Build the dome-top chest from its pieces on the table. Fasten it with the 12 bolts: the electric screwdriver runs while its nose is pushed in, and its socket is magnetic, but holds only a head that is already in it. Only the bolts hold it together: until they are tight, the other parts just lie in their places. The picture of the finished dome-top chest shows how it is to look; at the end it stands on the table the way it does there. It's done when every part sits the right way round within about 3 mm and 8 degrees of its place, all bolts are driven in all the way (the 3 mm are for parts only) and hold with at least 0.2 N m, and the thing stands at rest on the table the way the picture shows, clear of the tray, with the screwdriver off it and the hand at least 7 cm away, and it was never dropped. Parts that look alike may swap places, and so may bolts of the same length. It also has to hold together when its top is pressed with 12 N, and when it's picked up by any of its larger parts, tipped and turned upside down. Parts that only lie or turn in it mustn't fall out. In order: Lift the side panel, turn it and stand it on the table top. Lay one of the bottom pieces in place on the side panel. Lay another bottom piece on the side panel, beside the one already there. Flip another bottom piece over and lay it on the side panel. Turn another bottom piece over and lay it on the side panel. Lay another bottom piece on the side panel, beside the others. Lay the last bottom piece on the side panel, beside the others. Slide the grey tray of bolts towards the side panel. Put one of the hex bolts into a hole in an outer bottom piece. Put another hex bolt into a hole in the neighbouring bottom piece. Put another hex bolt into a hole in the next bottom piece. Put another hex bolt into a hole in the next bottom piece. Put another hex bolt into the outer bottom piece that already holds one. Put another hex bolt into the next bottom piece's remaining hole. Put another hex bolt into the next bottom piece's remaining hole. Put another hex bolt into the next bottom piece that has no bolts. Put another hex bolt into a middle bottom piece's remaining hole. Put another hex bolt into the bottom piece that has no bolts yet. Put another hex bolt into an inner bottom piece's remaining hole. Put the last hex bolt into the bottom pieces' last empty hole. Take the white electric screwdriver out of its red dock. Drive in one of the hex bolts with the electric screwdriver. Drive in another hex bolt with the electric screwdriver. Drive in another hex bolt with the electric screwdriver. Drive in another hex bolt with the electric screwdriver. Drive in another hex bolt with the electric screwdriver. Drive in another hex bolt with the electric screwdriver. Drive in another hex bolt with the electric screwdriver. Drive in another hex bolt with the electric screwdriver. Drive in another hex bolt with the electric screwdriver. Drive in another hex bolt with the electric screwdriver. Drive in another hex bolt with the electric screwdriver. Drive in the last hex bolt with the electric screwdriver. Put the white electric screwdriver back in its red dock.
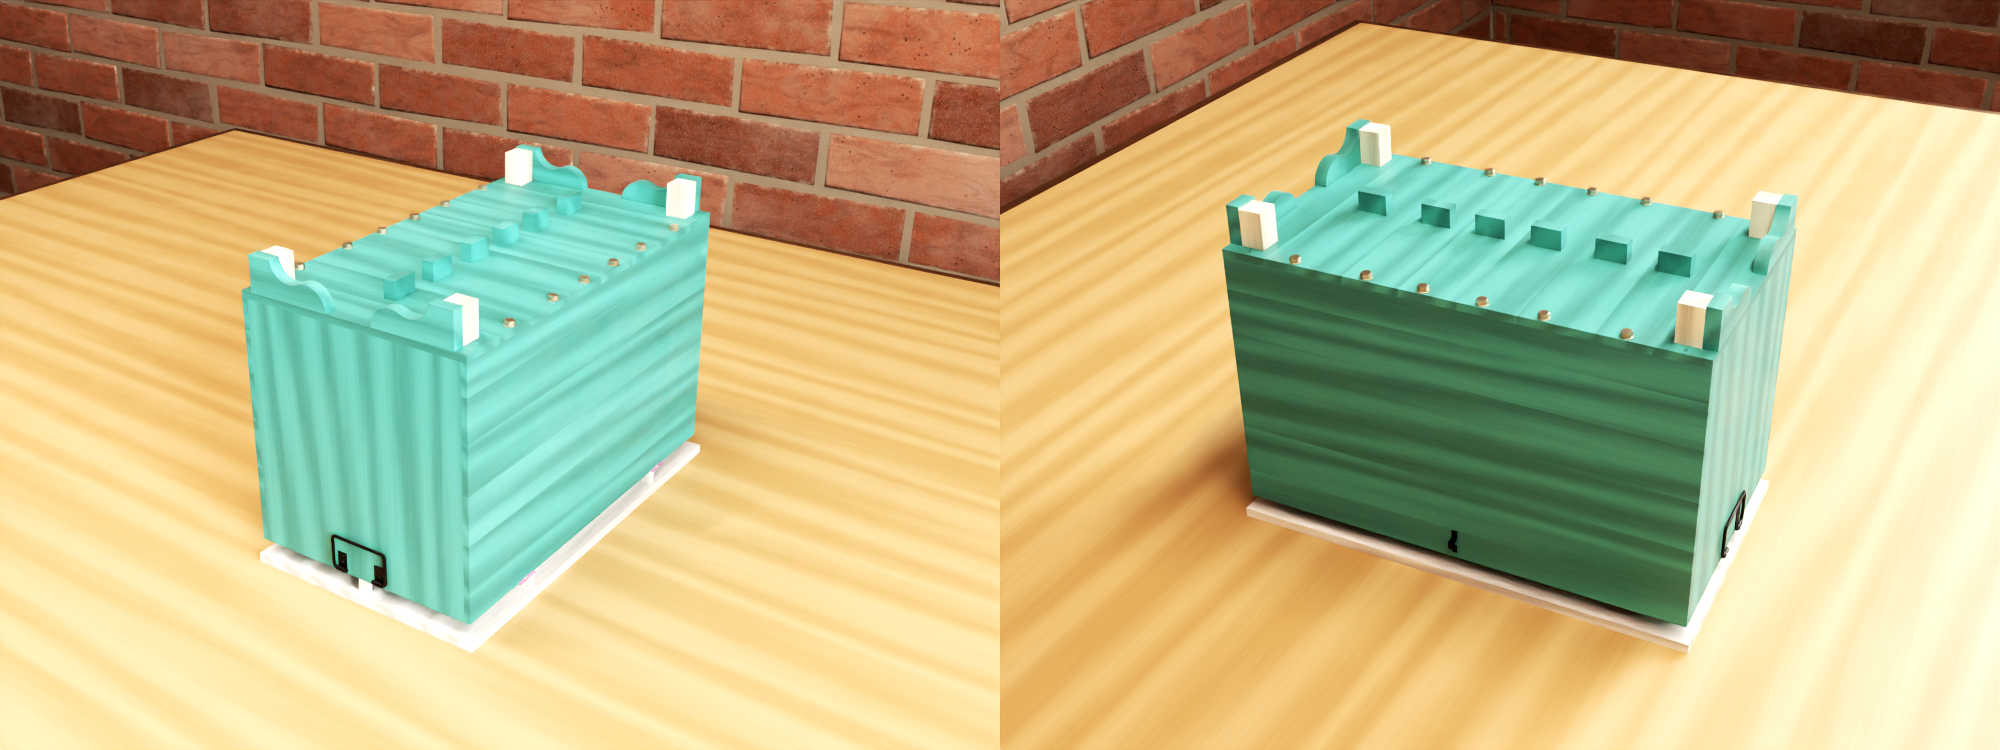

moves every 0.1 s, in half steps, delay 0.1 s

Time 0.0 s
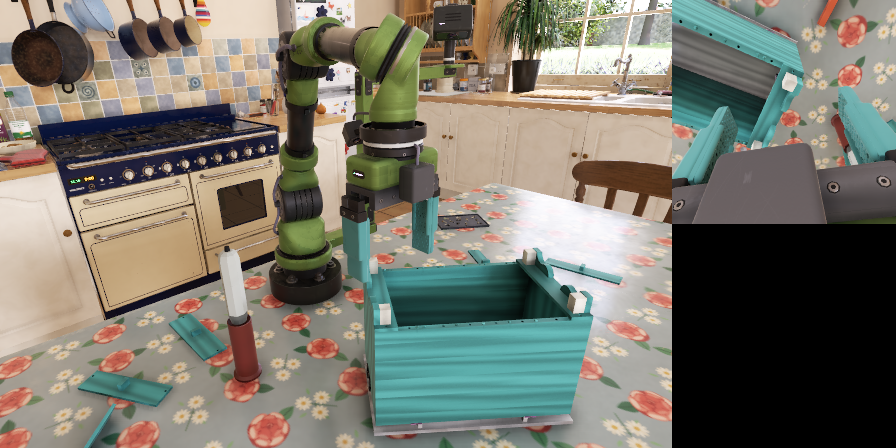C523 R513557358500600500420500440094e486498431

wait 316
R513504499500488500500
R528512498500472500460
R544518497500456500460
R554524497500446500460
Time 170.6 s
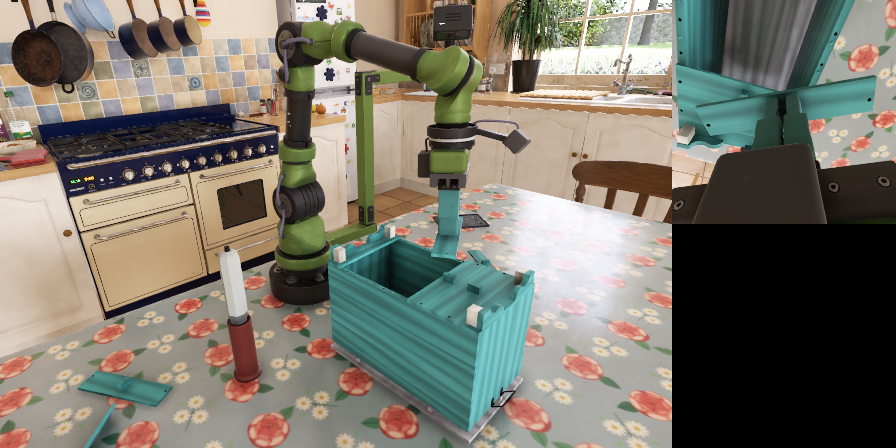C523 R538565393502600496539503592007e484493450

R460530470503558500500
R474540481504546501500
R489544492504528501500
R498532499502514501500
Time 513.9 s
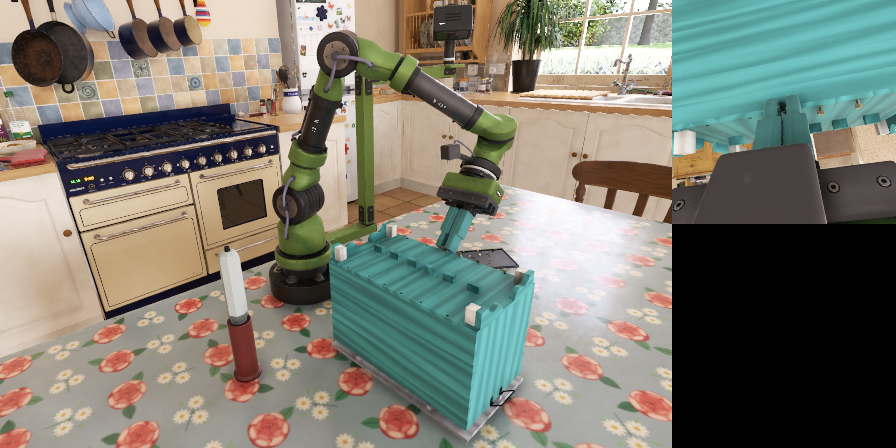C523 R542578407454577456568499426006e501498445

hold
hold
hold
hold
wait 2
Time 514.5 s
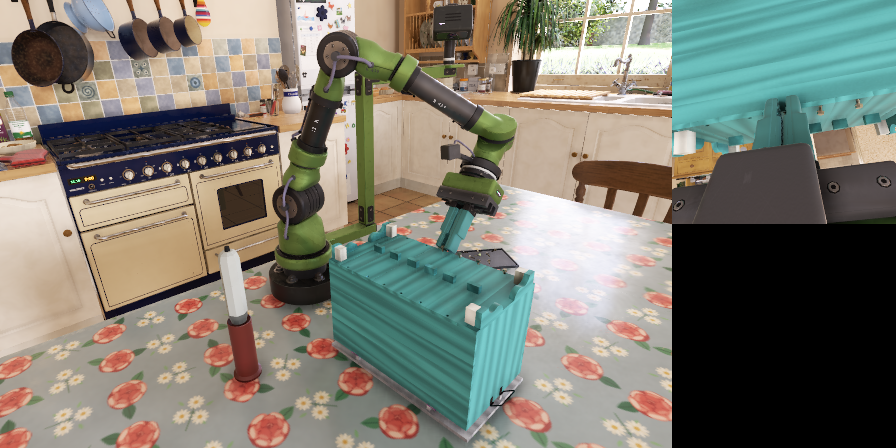C523 R542578407454577456568499426006e501498445

hold
hold
hold
hold
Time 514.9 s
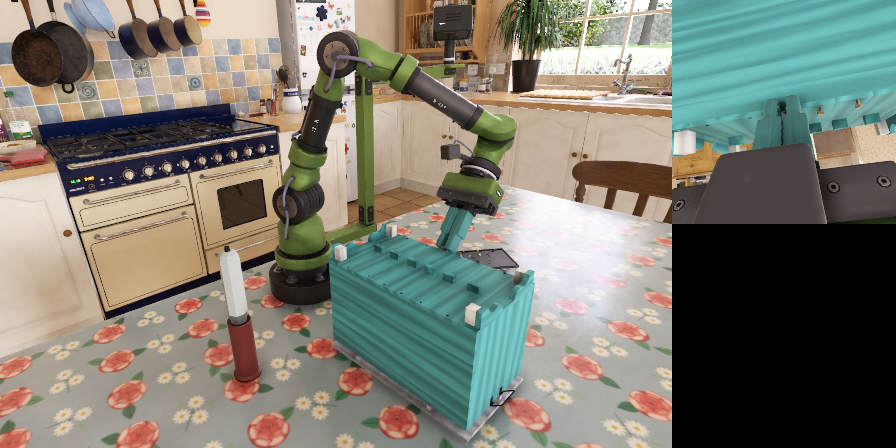C523 R542578407454577456568499426006e501498445

hold
hold
hold
hold
hold
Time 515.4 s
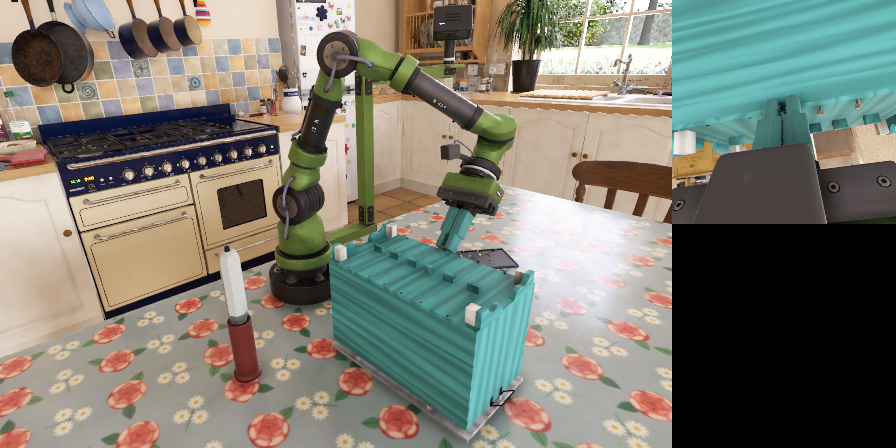C523 R542578407454577456568499426006e501498445

hold
hold
hold
hold
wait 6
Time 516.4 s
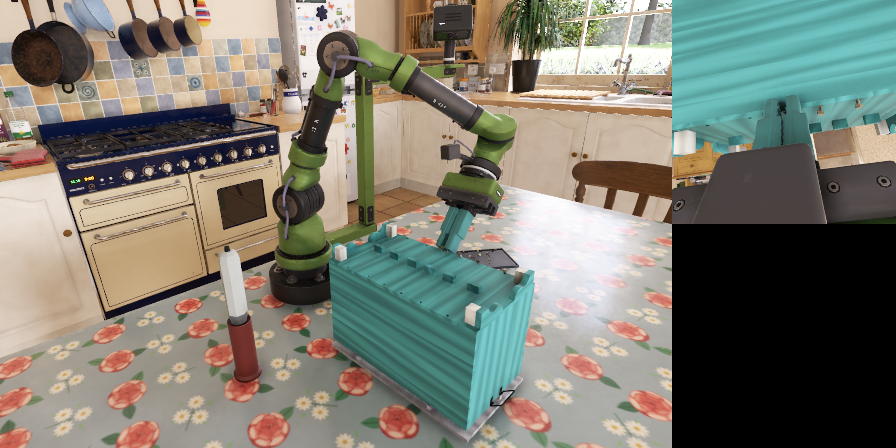C523 R542578407454577456568499426006e501498445

hold
hold
hold
hold
hold
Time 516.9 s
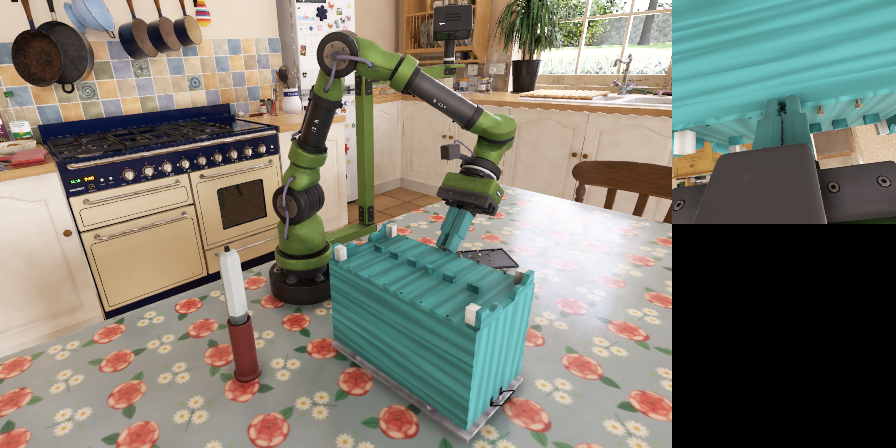C523 R542578407454577456568499426006e501498445

hold
hold
hold
hold
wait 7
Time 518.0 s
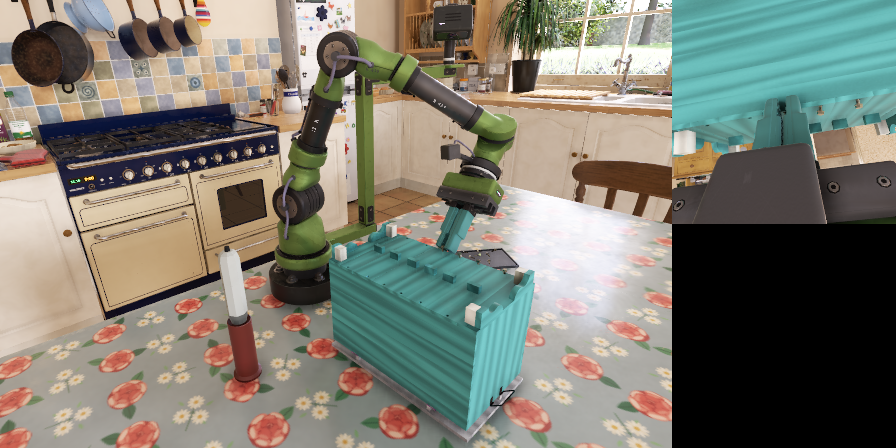C523 R542578407454577456568499426006e501498445

hold
hold
hold
hold
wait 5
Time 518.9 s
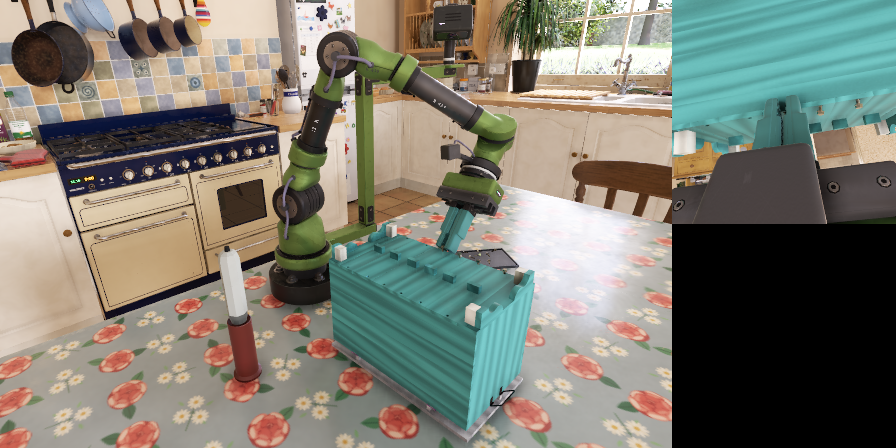C523 R542578407454577456568499426006e501498445

hold
hold
hold
hold
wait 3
